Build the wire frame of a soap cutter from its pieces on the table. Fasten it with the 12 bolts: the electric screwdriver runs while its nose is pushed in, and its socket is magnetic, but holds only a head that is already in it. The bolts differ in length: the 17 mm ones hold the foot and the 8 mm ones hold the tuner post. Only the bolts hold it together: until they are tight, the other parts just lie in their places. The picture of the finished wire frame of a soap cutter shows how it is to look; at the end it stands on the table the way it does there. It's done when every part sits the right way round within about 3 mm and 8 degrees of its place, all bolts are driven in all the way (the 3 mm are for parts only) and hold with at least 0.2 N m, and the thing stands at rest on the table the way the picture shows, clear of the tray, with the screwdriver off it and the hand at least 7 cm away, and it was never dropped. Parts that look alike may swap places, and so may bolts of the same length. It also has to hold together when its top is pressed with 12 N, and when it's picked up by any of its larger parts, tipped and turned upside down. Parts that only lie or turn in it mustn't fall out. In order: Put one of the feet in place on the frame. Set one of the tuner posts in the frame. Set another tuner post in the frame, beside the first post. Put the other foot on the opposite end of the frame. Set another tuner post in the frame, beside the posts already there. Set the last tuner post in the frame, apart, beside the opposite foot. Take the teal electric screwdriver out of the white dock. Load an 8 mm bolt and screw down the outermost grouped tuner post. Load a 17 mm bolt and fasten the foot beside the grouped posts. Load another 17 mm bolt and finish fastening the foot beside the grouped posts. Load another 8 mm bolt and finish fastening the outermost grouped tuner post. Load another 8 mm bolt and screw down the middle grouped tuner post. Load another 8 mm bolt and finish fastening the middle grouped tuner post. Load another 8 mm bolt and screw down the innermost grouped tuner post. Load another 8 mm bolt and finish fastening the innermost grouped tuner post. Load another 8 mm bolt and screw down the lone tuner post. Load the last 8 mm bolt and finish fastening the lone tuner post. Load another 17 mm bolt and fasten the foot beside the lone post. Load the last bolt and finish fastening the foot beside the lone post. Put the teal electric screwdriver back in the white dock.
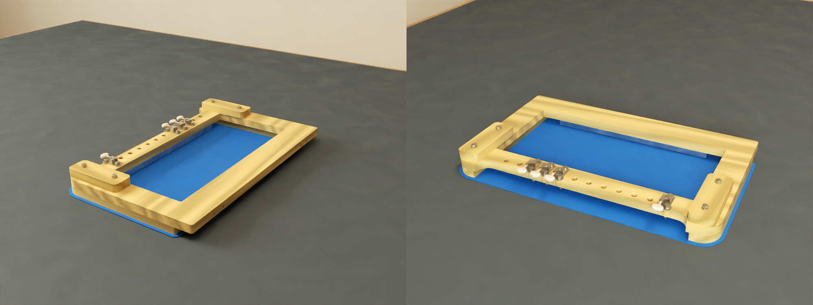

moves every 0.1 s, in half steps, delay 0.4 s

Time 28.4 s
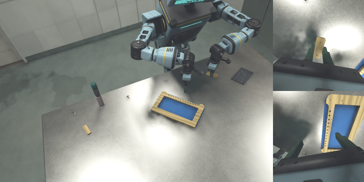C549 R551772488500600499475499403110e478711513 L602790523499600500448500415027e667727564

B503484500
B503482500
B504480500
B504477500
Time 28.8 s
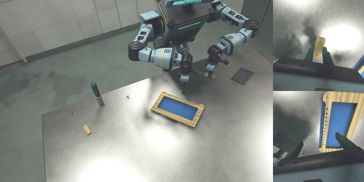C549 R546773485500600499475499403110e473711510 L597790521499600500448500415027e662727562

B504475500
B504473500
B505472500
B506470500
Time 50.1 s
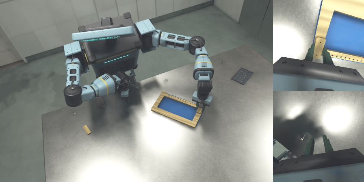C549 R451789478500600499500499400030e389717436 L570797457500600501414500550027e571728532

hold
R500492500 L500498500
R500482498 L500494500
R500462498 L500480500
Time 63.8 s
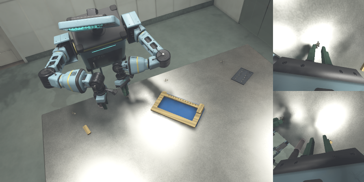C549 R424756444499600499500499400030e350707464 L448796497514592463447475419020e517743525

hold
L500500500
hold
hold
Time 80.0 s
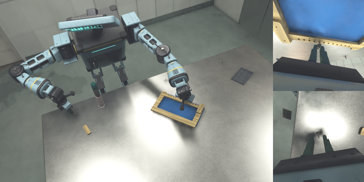C549 R350796466505600506577500437030e281725499 L549792475517587546414490550011e516731522

R500500500
hold
hold
hold
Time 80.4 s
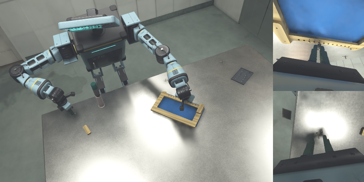C549 R350797466505600506578500437030e281725499 L549792475517587546414491551011e516731522

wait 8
L502514504
L501512504
L501508504
L501502504
L501496504
L501488504
L500482500
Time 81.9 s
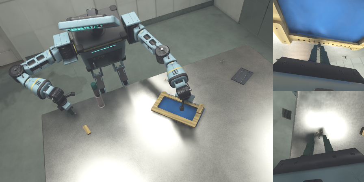C549 R349797466505600506578500437030e281725499 L549792475517587546414490550011e516731522

R500500500 L500482500
L500486500e500486498
L500490500
hold
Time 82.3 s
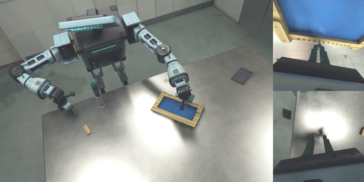C549 R350797466505600506578500437030e281725499 L550791476517587546414490550011e518731523

hold
L500500502
hold
hold
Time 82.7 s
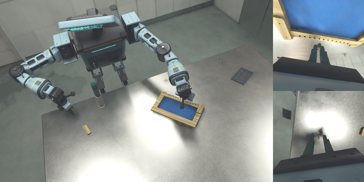C549 R350797466505600506578500437030e281725499 L550788475517587546414490550011e518728523

hold
hold
hold
hold
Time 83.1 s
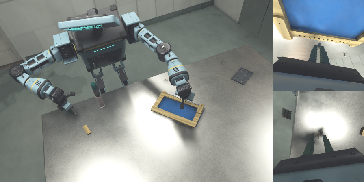C549 R350797466505600506578500437030e281725499 L549788476517587546414490550011e519728523

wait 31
L500502500
L500506500494500501500
L500512500488498502500
L502514502484498502500
L500514502484498504500
L500512502488498504500
L498510500
L500510500498500500500
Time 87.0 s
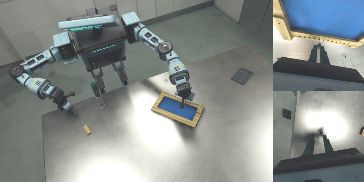C549 R350797466505600506578500437030e281725499 L549789476517589543414492550011e522728526

L500510500
L502510500
L502514500
hold
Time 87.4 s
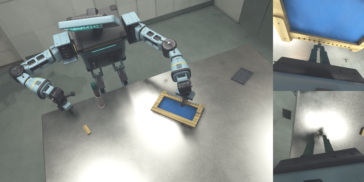C549 R350797466505600506578500437030e281725499 L549792476514592535413494550011e528728531

L502516500
hold
L500518500
hold
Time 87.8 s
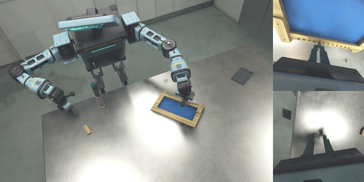C549 R349797466505600506578500437030e281725499 L549792476514593535413494550011e527728531

hold
hold
hold
hold
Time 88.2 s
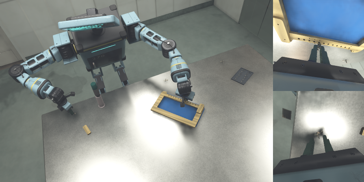C549 R350797466505600506578500437030e281725499 L549792476515592535413495550011e527728531

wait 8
L500516500
L500512500
L500508502
L500500502
L500494502
L500486502
L500482500
L500484500
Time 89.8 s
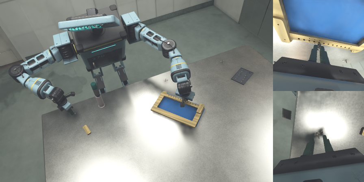C549 R350797466505600506578500437030e281725499 L549792476515593535414495550011e528728531

L500490500
L500494500
hold
hold
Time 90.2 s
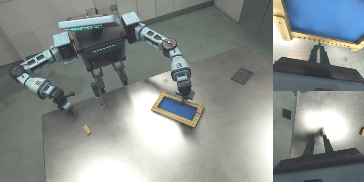C549 R350797466505600506578500437030e281725499 L549790476514593535414495550011e528727532

hold
hold
hold
hold
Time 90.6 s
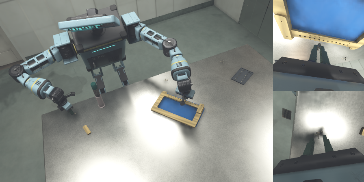C549 R350797466505600506578500437030e281725499 L549788476514593535414494550011e528726532

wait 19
L500502500498500498500
L500506500496500499500
L500510500492500497500
L500512500489502495500
L500514500489502495500
L500512500492502497500
L500512500e505496505
L500510500
